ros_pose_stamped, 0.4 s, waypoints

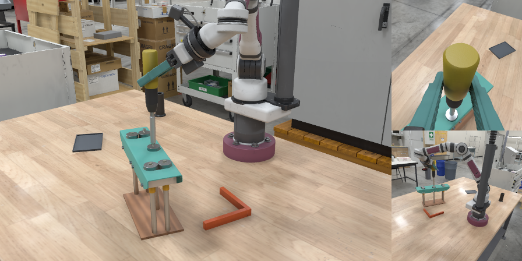R 447 79 347, 31 -77 -56, -93 -38 0, 35. Camera 1021 874 600, -62 -69 -36, -74 67 -2
pose: {position: {x: 0.4470, y: 0.0795, z: 0.3471}, orientation: {x: 0.733, y: -0.491, z: 0.390, w: 0.263}}
gripper: {position: 0.0345}

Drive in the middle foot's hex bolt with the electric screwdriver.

pose: {position: {x: 0.4468, y: 0.0803, z: 0.3435}, orientation: {x: 0.734, y: -0.491, z: 0.387, w: 0.264}}
gripper: {position: 0.0248}
